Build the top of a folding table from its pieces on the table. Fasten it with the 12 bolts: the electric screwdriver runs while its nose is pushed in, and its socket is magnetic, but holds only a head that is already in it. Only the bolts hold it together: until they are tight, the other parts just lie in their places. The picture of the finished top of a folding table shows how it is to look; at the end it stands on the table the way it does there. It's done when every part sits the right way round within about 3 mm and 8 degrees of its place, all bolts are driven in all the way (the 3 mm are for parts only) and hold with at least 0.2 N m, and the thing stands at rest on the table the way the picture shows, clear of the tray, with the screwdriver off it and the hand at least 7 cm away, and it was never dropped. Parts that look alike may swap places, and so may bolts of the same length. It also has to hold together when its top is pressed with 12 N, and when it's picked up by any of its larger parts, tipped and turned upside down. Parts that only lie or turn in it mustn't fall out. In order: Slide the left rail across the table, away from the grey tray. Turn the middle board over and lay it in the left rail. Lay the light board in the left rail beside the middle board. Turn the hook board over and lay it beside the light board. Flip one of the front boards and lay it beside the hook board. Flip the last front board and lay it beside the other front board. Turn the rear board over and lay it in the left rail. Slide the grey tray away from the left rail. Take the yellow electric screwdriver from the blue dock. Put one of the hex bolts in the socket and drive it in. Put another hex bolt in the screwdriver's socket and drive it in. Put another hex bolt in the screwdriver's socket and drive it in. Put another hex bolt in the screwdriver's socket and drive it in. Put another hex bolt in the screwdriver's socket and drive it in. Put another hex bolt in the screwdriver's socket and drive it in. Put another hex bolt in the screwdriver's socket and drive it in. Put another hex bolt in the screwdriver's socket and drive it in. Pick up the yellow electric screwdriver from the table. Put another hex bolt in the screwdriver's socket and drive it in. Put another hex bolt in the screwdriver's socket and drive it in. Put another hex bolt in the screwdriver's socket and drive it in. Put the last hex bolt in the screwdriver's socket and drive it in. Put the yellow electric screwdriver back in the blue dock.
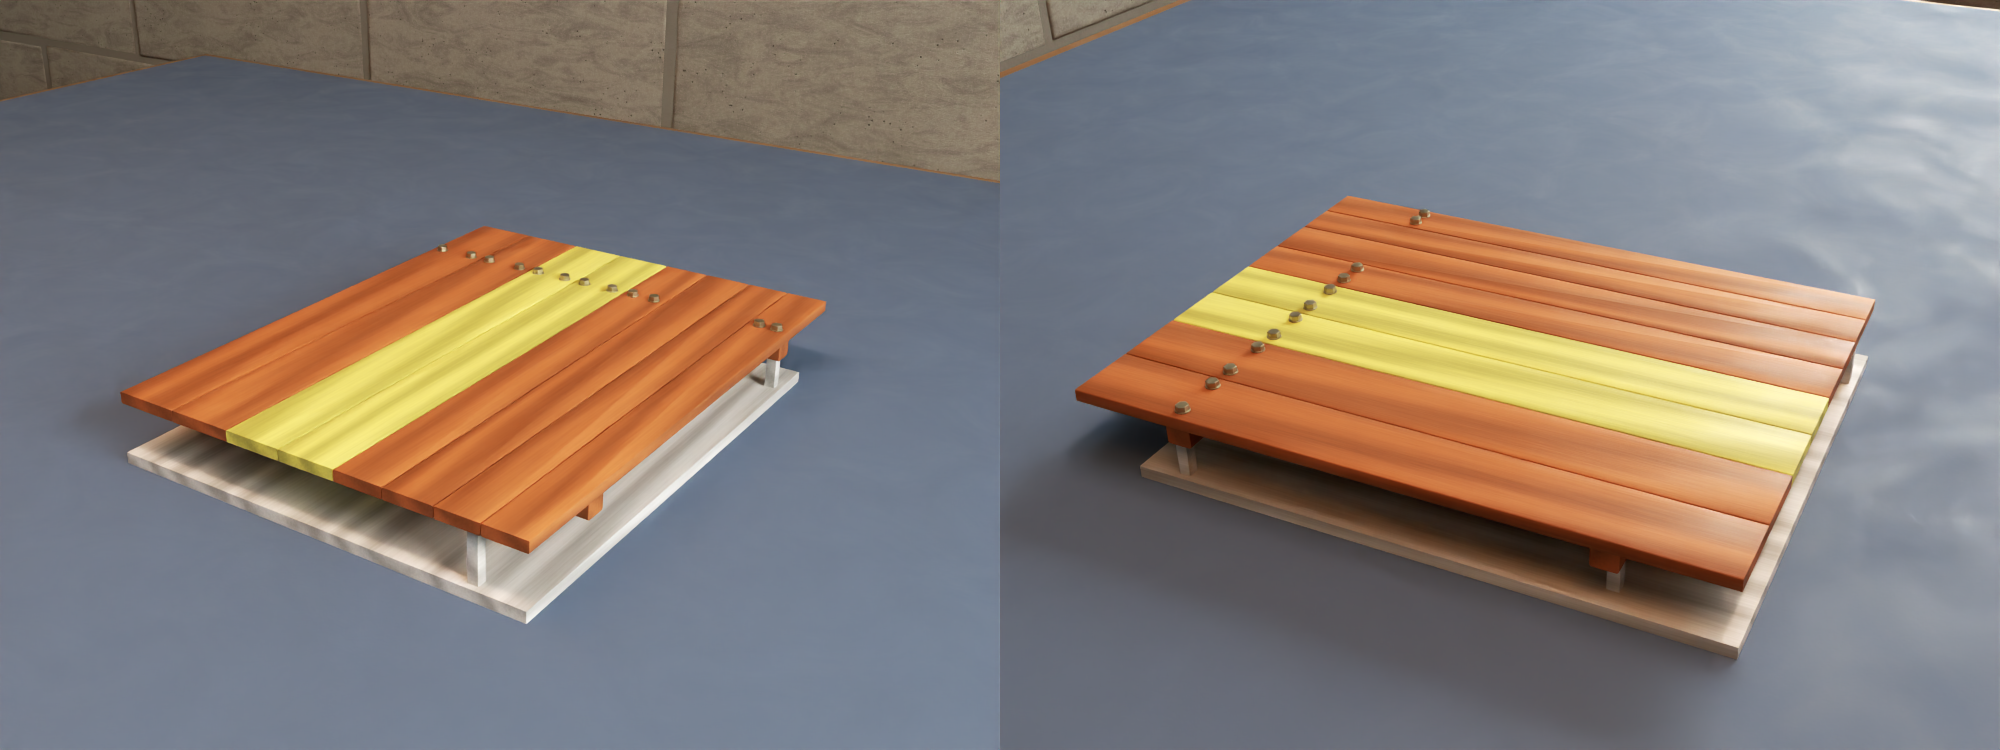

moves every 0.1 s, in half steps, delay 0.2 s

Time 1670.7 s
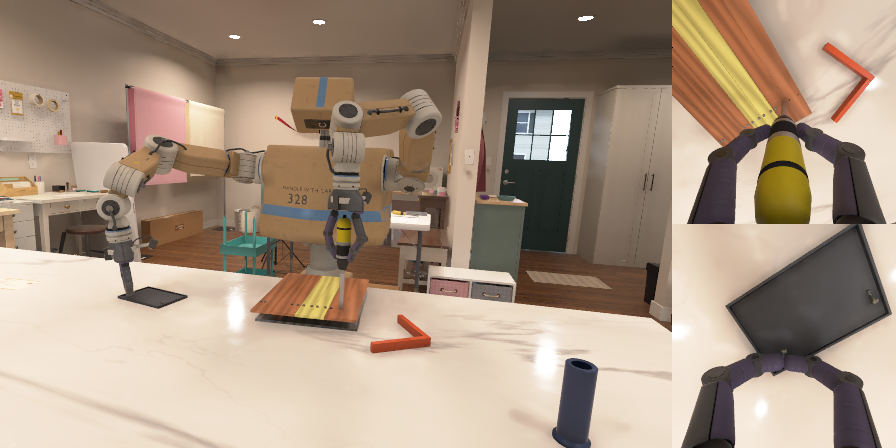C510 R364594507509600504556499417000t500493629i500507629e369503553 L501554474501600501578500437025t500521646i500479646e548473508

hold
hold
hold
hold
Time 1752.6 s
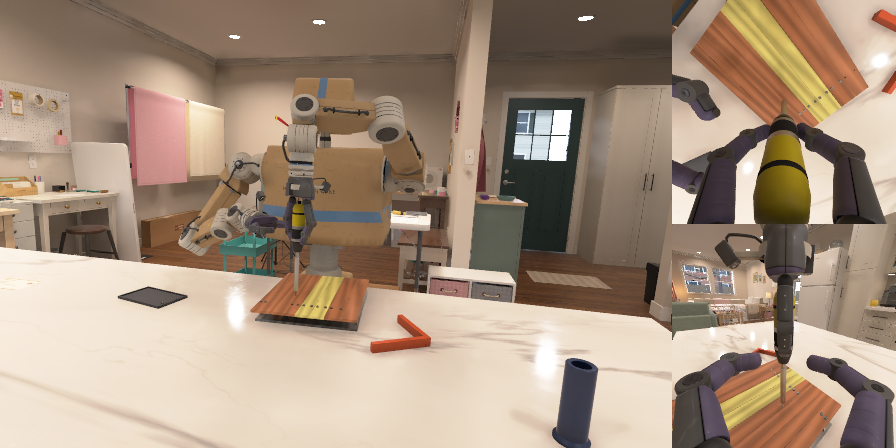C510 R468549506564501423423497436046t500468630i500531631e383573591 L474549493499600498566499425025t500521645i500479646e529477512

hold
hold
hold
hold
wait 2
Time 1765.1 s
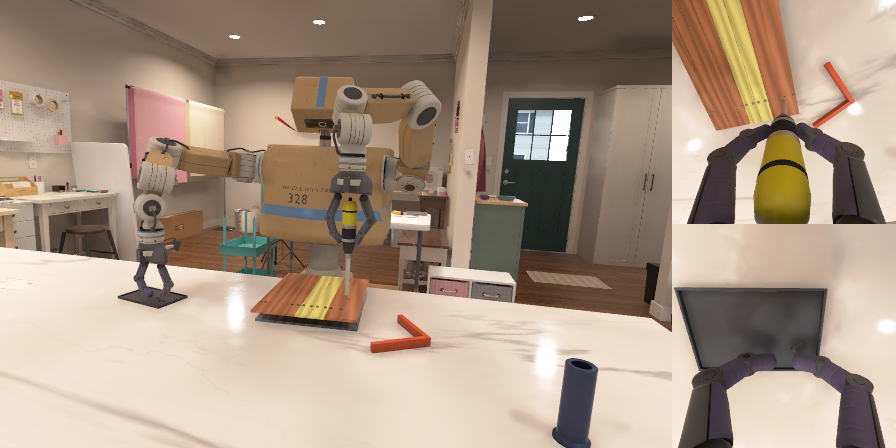C510 R383593499501600499592499460013t500485630i500515631e374503549 L504544471501600501594499467025t500520646i500479646e548467512

R508496501504400502500t500504497i500491495
R508494501504398502500t500507495i500487492
R510494501504396502500t500506497i500490495e523494486
R510496501504396504500t500498503i500505504
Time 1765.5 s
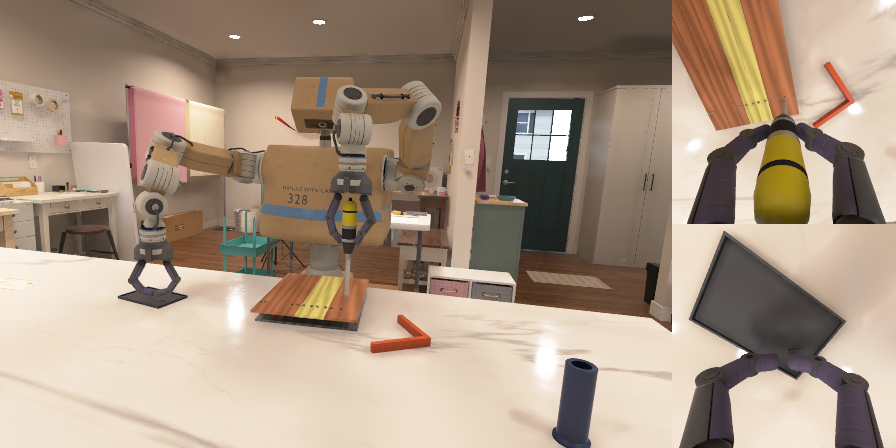C510 R386592497500600502597500523005t500488629i500510629e378499546 L504544471501600501594499467025t500520646i500479646e548467512

R508496503502398504500e513500491
R508494501502398504500
R508496503502396504500e504502496
R508496503500404506500
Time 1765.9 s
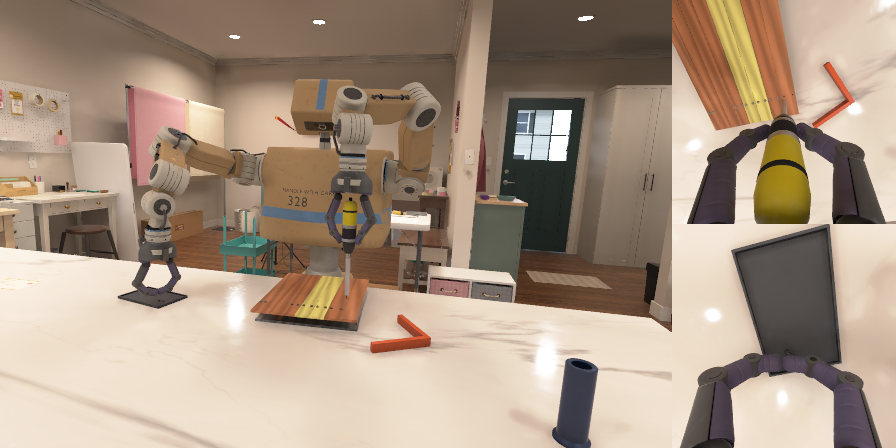C510 R389591497496600504555499584002t500490629i500508629e381497545 L504544471501600501594499467025t500520646i500479646e547467513

R506498502500424504500e496504502
R506498502500448502500
hold
hold
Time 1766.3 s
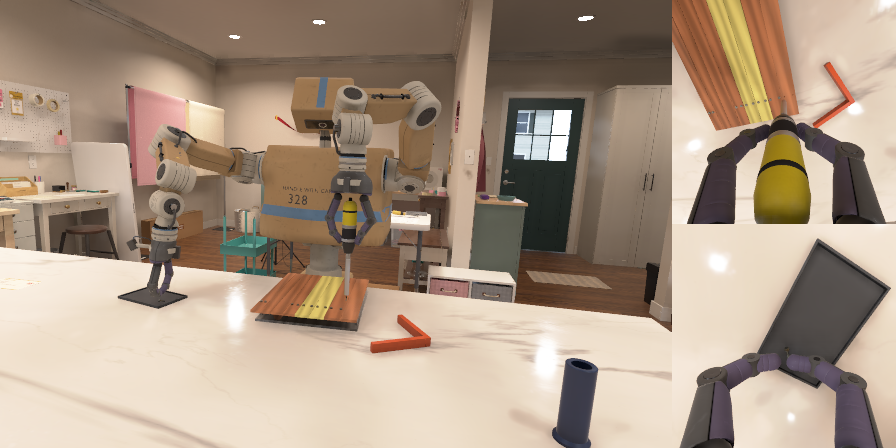C510 R392591498491600500489499599005t500489630i500511630e381496545 L504544471501600501594500467025t500520646i500479646e547467513

R500496502500500500500
hold
hold
hold
R502498504
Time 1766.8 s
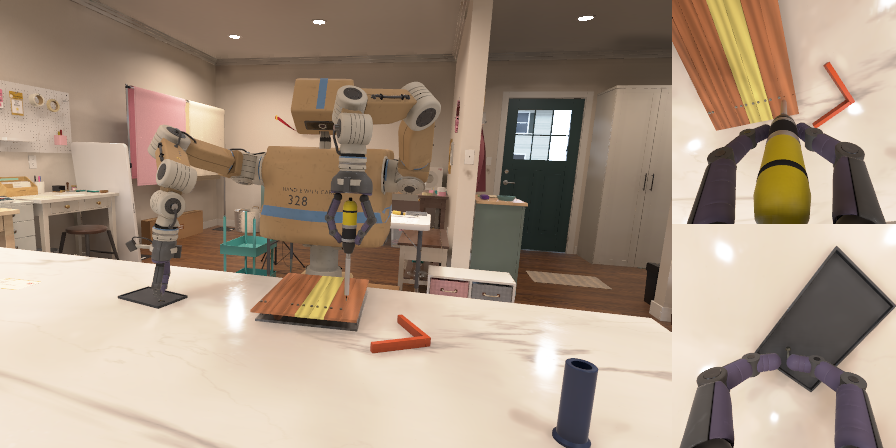C510 R392591498491600499479499598005t500489630i500511630e380496546 L504544471501600501594499467025t500520646i500479646e547467513

hold
hold
hold
hold
hold
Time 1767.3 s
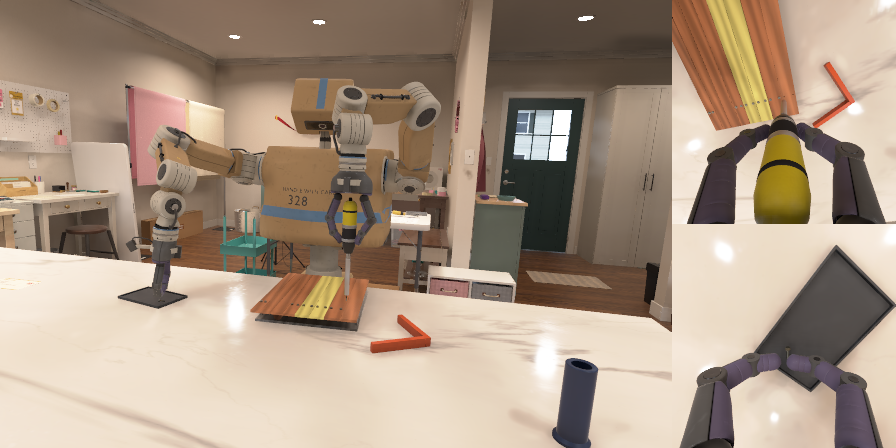C510 R392591498491600499479499598005t500489630i500511630e380496546 L504544471501600501594499467025t500520646i500479646e547467513

hold
hold
hold
hold
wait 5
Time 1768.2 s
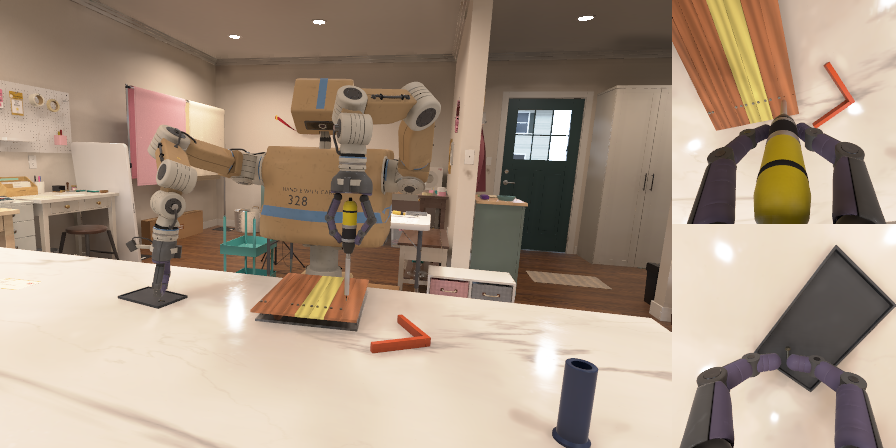C510 R392591498491600499479499598005t500489630i500511630e380496546 L504544471501600501594499467025t500520646i500479646e547467513

hold
hold
hold
hold
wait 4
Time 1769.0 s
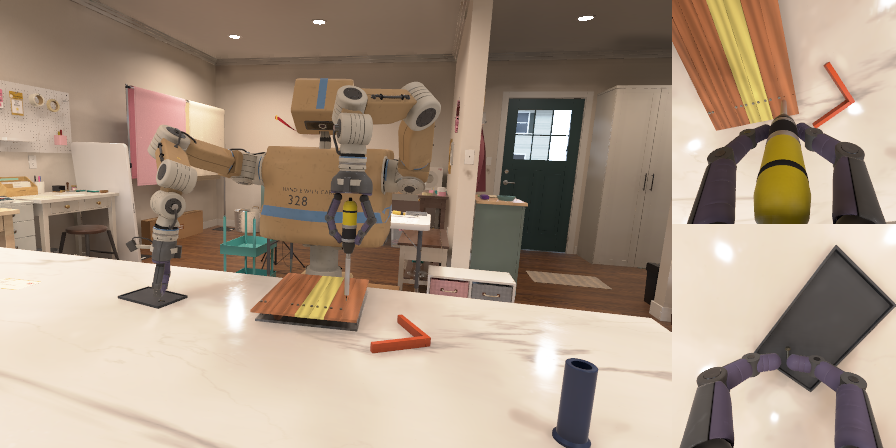C510 R392591498491600499479499598005t500489630i500511630e380496546 L504544471501600501594499467025t500520646i500479646e547467513

hold
hold
hold
hold
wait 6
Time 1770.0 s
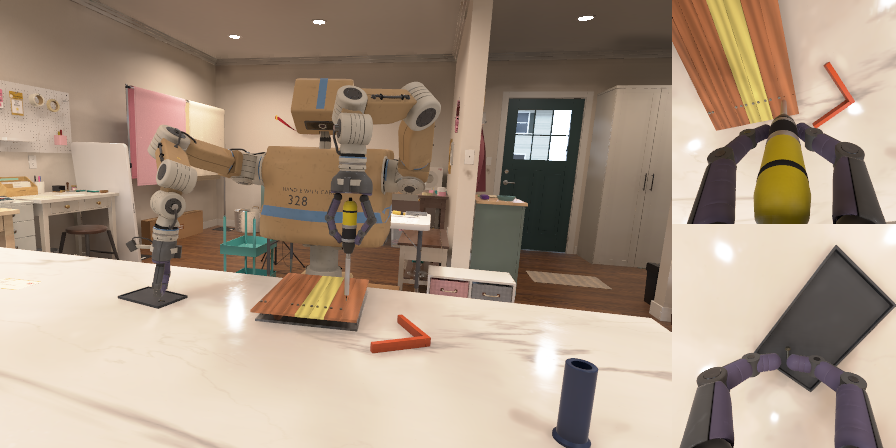C510 R392591498491600499479499598005t500489630i500511630e380496546 L504544471501600501594499467025t500520646i500479646e547467513

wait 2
R504502506498504502500
R507512510498510502500
R507516510500510500500
R506516506500508500500
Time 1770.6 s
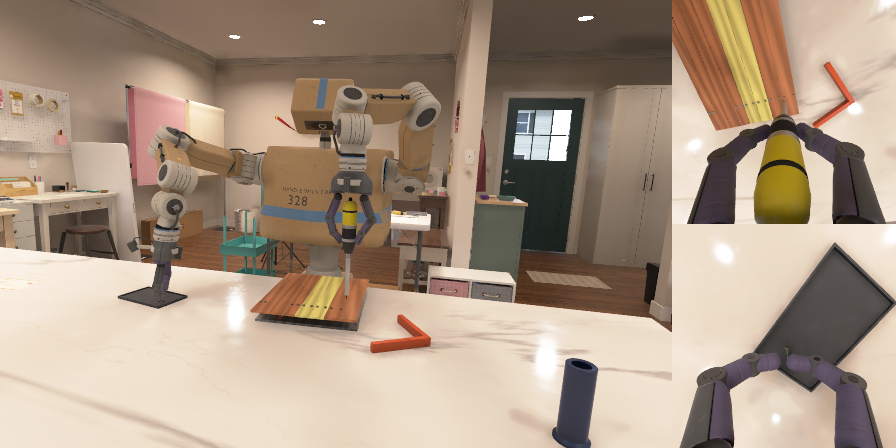C510 R393592498490600499481500598005t500489630i500511630e380496546 L504544471501600501594499467025t500520646i500479646e547467513

R504514504
R502510504
R500504504 L502496504
hold
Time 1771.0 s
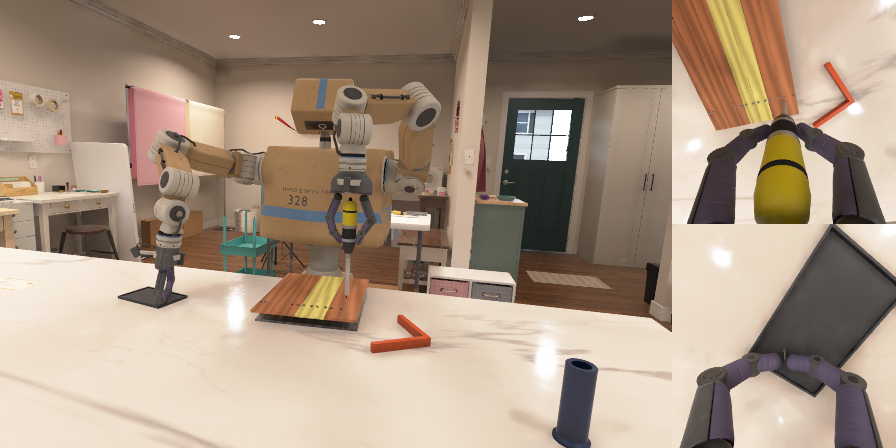C510 R394596499490599499486499599005t500489630i500511630e380499545 L504544471501600501594499467025t500520646i500479646e547467513

hold
Rt500501500i500499500
R500502502t500502499i500498499
Rt500504498i500495497
R502504504t500504498i500493497
hold
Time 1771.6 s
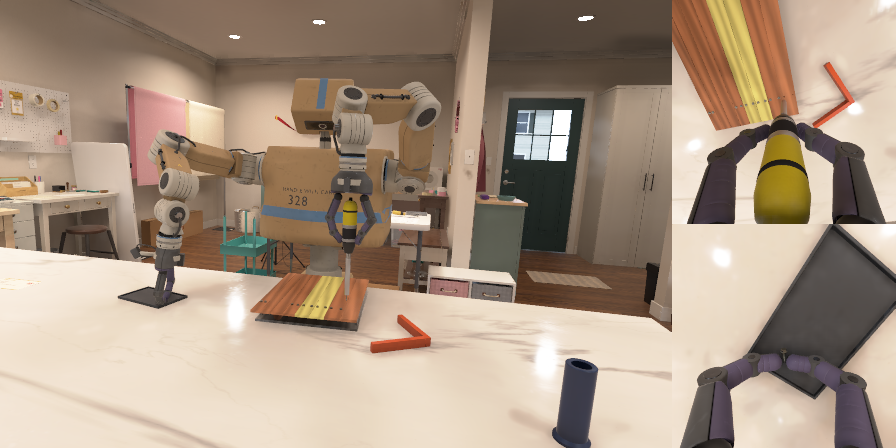C510 R393596499490600499486500599003t500490629i500510630e380499545 L505544471501600501594500467025t500520646i500479646e547467513

R502502504t500502499
R502502502t500503499
Ri500496498
hold
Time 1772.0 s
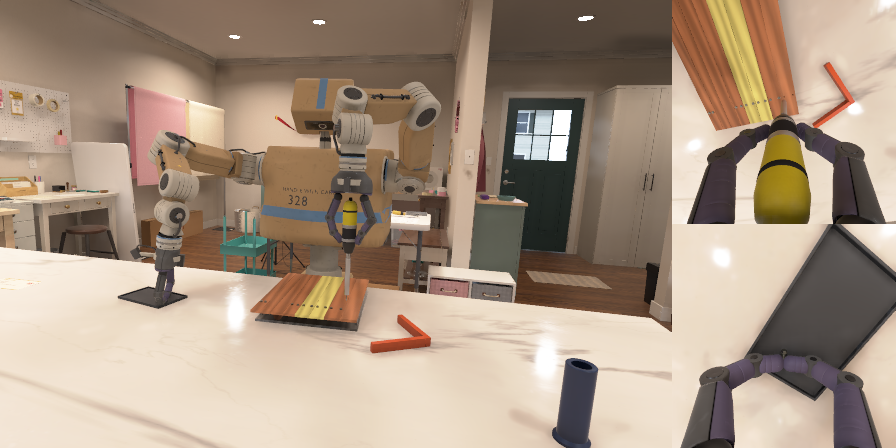C510 R393597499490599499486500599000t500492628i500507628e380500545 L504544471501600501594499467025t500520646i500479646e547467513

Ri500495498
hold
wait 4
Rt500502500
R502498502i500496499
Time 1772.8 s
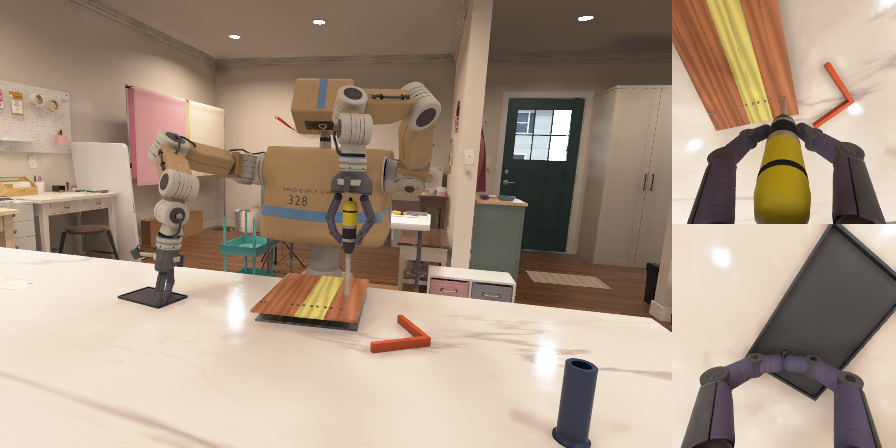C510 R393597499490600499486500599000t500492628i500507628e380500545 L504544471501600501594500467025t500520646i500479646e547467513

R502494502i500497499
R502490502t500501500
R500484504t500502500i500496499
R500484504i500497499
R502488502
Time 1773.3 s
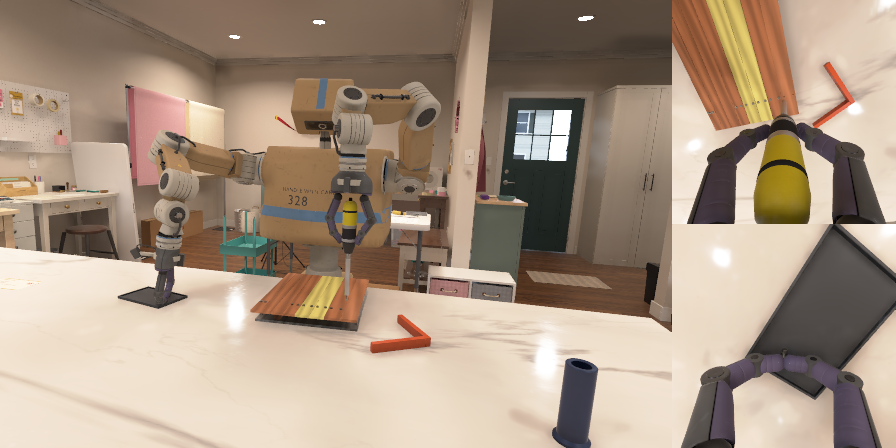C510 R394596499490600499486499599000t500493628i500507629e380499545 L504544471501600501594499467025t500520646i500479646e547467513

R502492502i500496498
Rt500502499
R500496502
hold
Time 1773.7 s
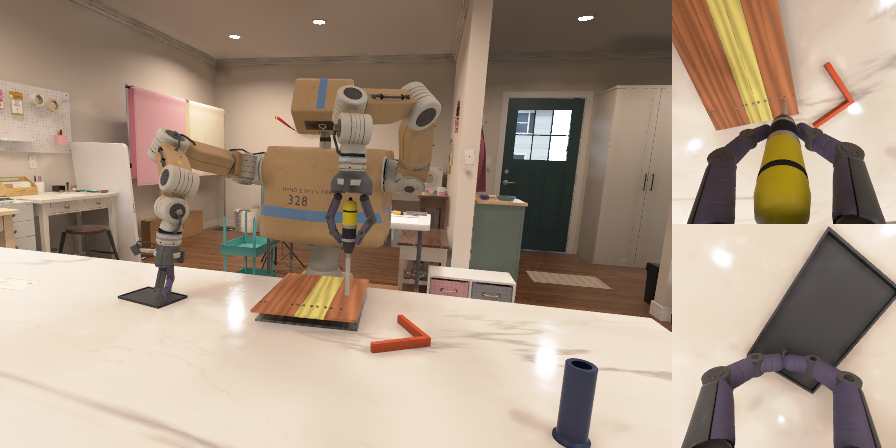C510 R394594499490600499486500599000t500493629i500507630e380498545 L504544471501600501594499467025t500520646i500479646e547467513

hold
hold
hold
hold
hold
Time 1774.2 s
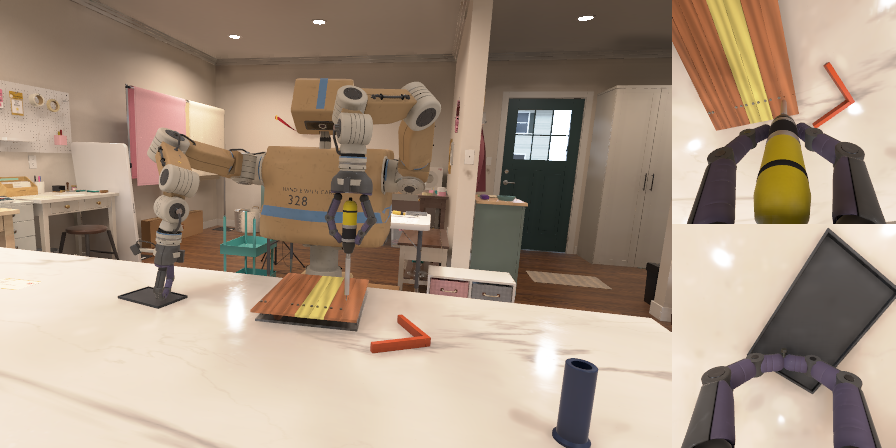C510 R393594499490600499486500599000t500493629i500507630e380498545 L504544471501600501594499467025t500520646i500479646e547467513

hold
hold
hold
hold
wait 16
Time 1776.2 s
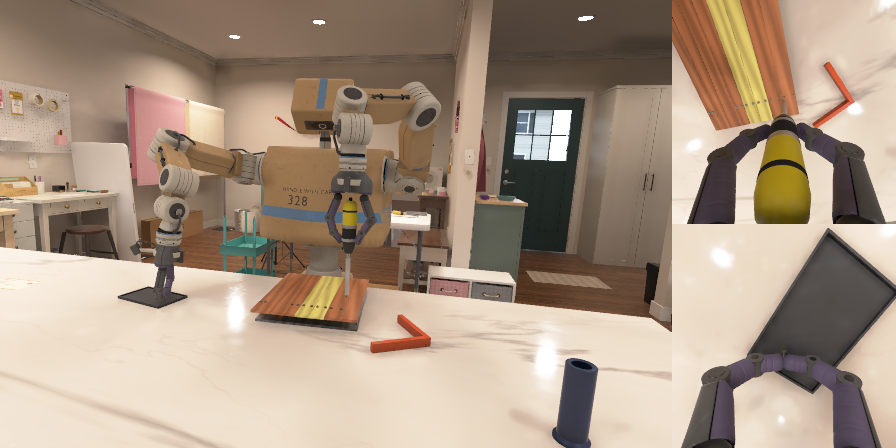C510 R393594499490600499486500599000t500493629i500507630e380498545 L504544471501600501594499467025t500520646i500479646e547467513

hold
hold
hold
hold
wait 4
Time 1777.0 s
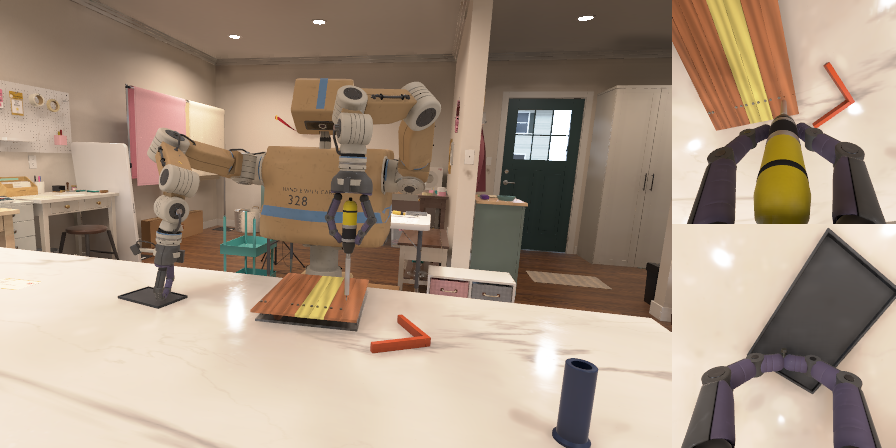C510 R393594499490600499486500599000t500493629i500507630e380498545 L504544471501600501594499467025t500520646i500479646e547467513

hold
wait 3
L502500504
L502508506
L504514506
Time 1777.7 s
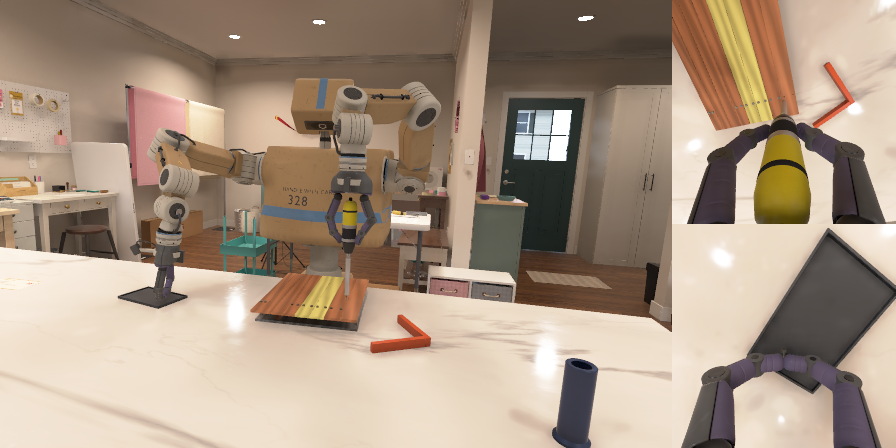C510 R393594499490600499486500599000t500493629i500507630e380498545 L504544471501600501594499467025t500520646i500479646e547467513

L504518506
L504516506
L502510506
L502504504
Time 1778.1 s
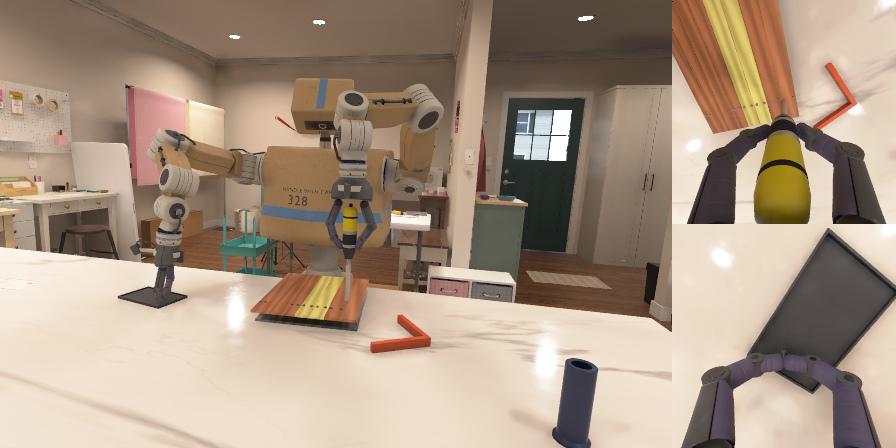C510 R393594499490600499486500599000t500493629i500507630e380498545 L505548472501600501594499467025t500520646i500479646e549469511

hold
L502498502
hold
hold
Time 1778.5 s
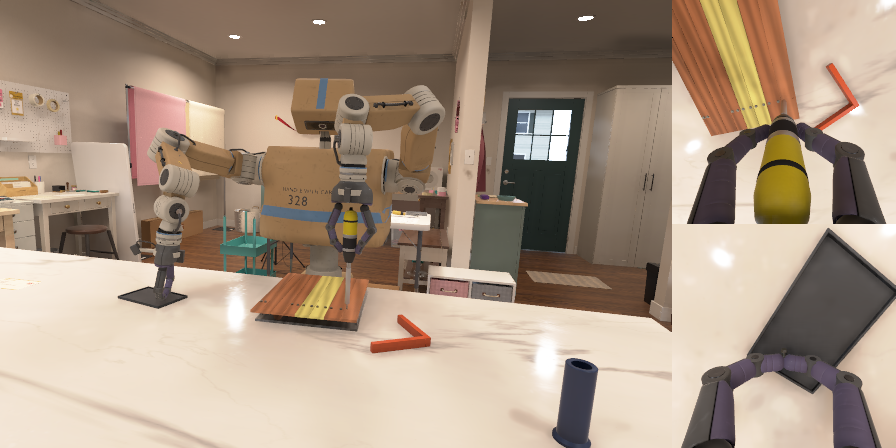C510 R393594499490600499486500599000t500493629i500507630e380498545 L505549472501600501594499467025t500520646i500479646e550470511

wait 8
L502498504
L502500504
hold
L502496502
hold
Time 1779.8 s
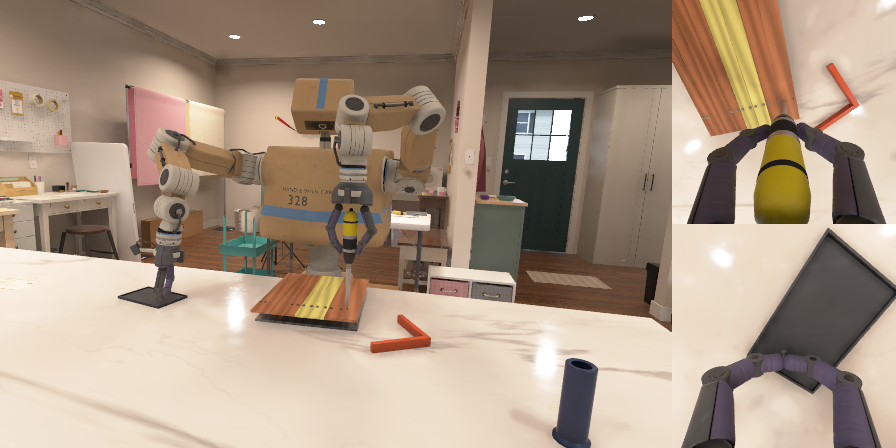C510 R393594499490600499486500599000t500493629i500507630e380498545 L505550472501600501594499467025t500520646i500479646e550470510

hold
L502498504
hold
L502496504
L502496506
hold
L500498504
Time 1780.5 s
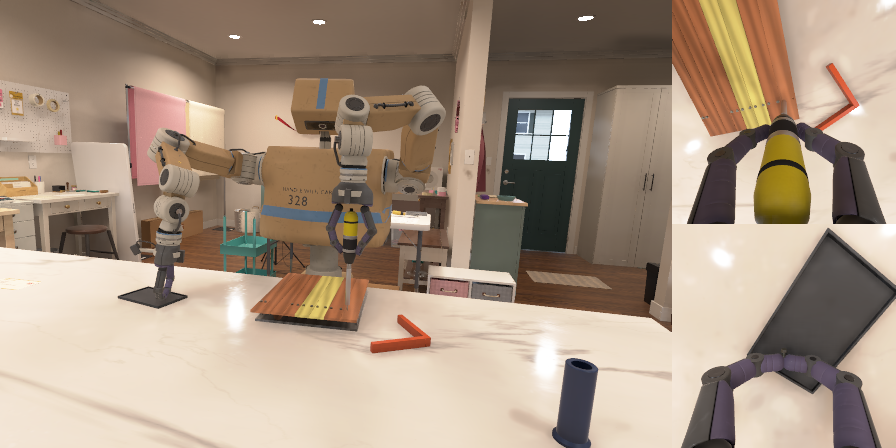C510 R393594499490600499486500599000t500493629i500507630e380498545 L505550472501600501594499467025t500520646i500479646e550470510

hold
L498496502
hold
L500496500
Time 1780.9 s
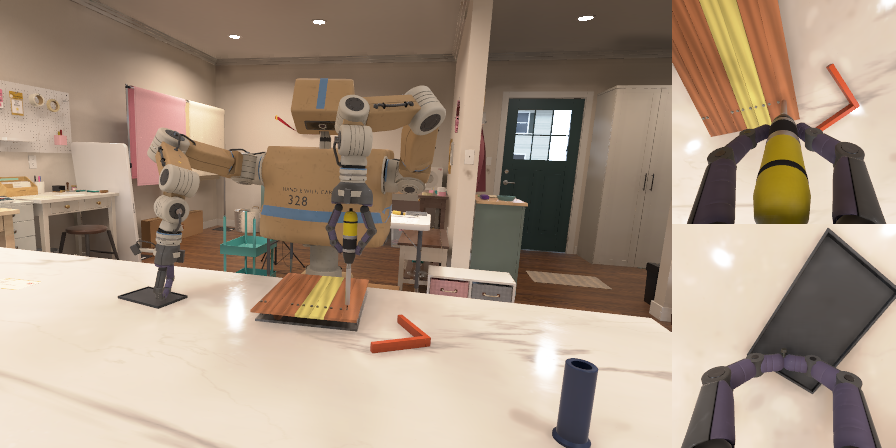C510 R393594499490600499486500599000t500493629i500507630e380498545 L505550472501600501594499467025t500520646i500479646e550470510

L504496500
Ri500495497
L504498502
hold
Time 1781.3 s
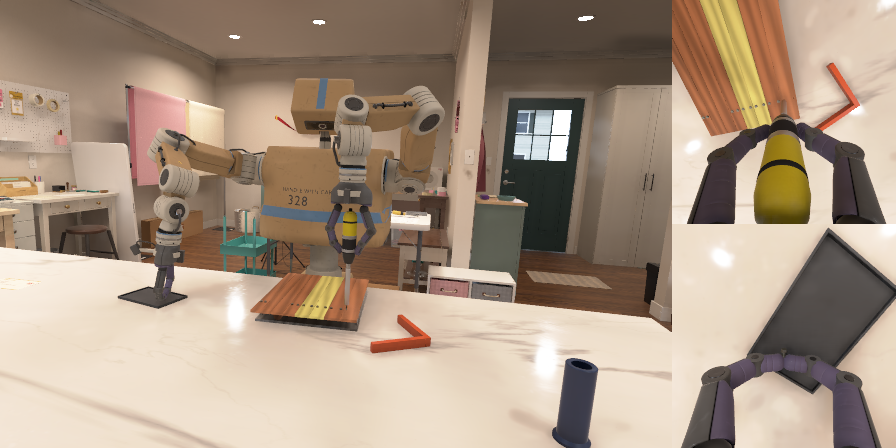C510 R393594499490600499486500599000t500493629i500507630e380498545 L505550472501600501594499467025t500520646i500479646e549470510

L502498504
hold
L502498504
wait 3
Le503552464
hold
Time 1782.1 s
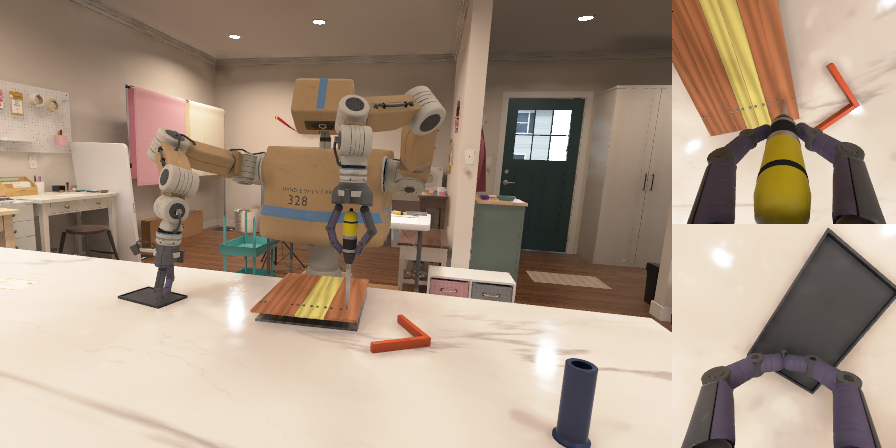C510 R393594499490600499486500599000t500493629i500506630e380498545 L505550472501600501594500467025t500520646i500479646e550470510

hold
hold
L500496504
hold
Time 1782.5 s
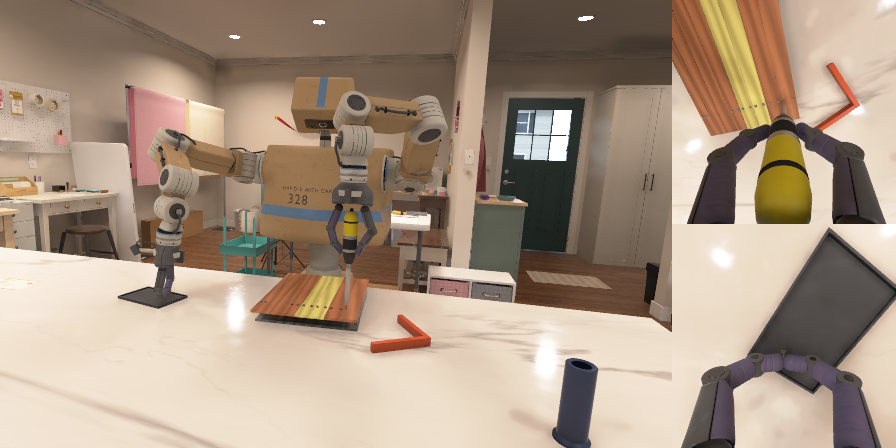C510 R393594499490600499486499599000t500493629i500506630e380498545 L505550472500600501594500467025t500520646i500479646e551476506

L502496502
hold
hold
L502496506
hold
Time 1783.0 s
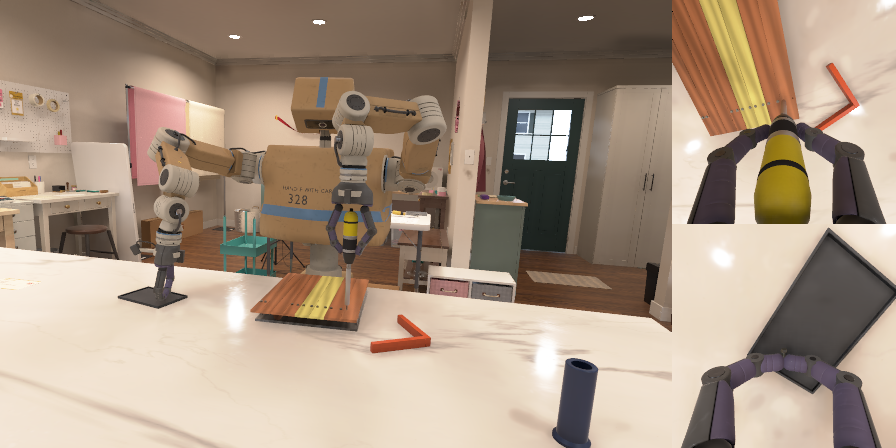C510 R393594499490600499486500599000t500493629i500506630e380498545 L505550472501600501594500467025t500520646i500479646e551476506

L502498506
hold
L500496504
hold
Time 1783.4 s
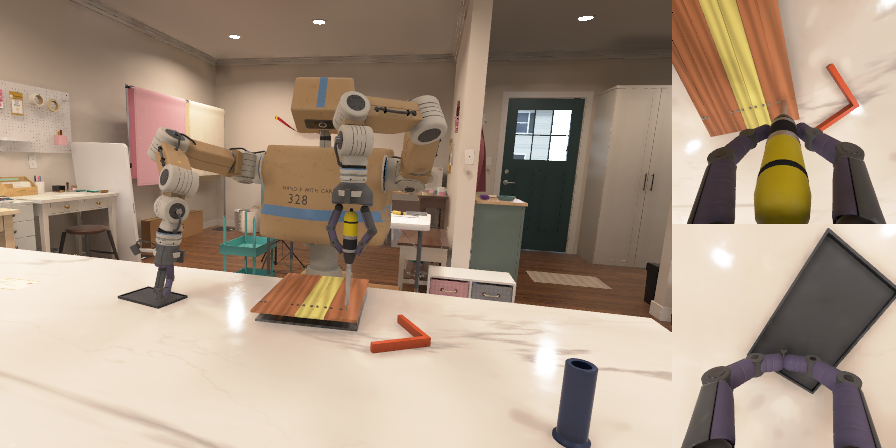C510 R393594499490600499486500599000t500493629i500506630e380498545 L505550472501600501594499467025t500520646i500479646e551476506

L500498502
L500498502
L500496502
L500496502
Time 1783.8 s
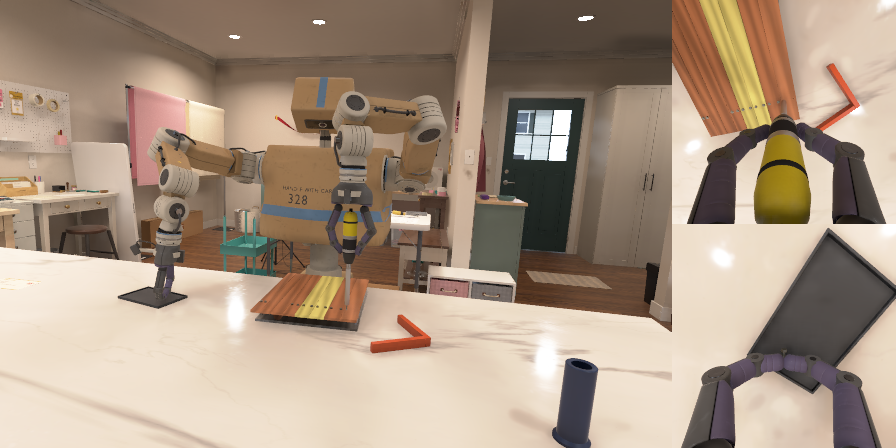C510 R393594499490600499486500599000t500493629i500506630e380498545 L505550472501600501594499467025t500520646i500479646e551476506

L502498500
L504498502
L504496502
L504496504
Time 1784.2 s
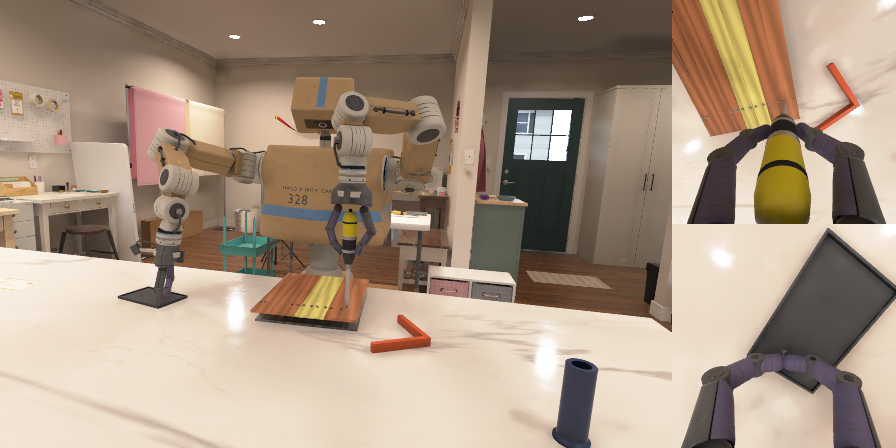C510 R393594499490600499486500599000t500493629i500506630e380498545 L505550472501600501594499467025t500520646i500479646e550477506

L504496506
hold
L502498506
L500498506
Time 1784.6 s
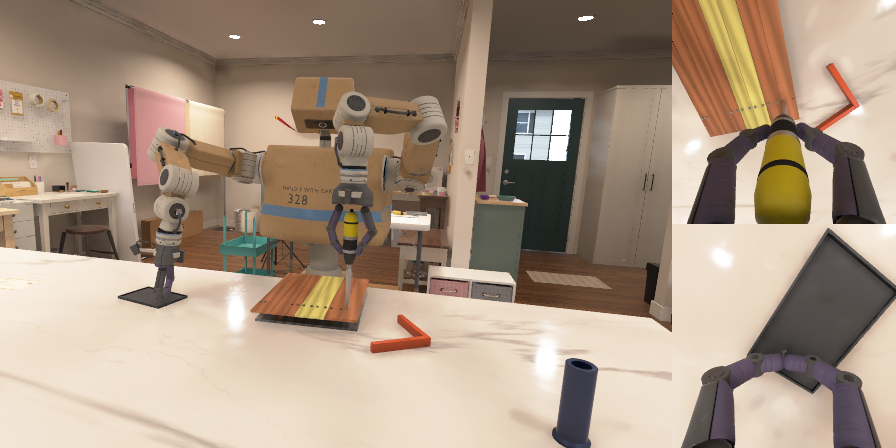C510 R393594499490600499486500599000t500493629i500506630e380498545 L505550472501600501594500467025t500520646i500479646e551477506

hold
L498496504
hold
L498496502
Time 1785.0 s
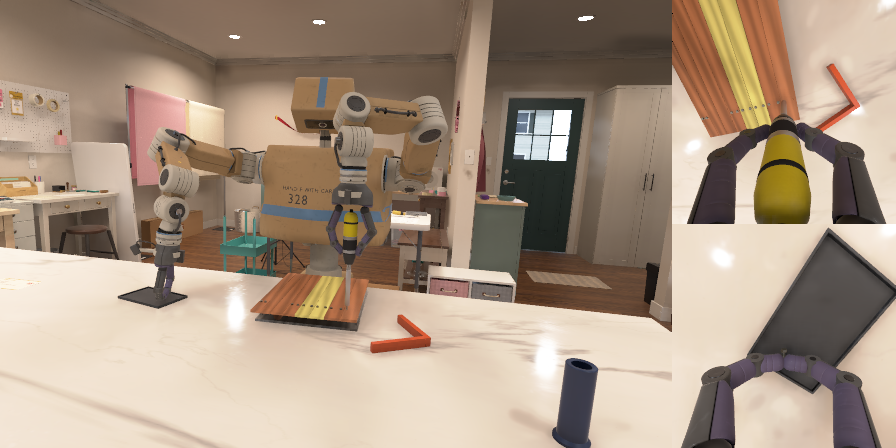C510 R393594499490600499486500599000t500493629i500506630e380498545 L505550472501600501594500467025t500520646i500479646e551477506

L500498500
hold
L504498502
L504498504
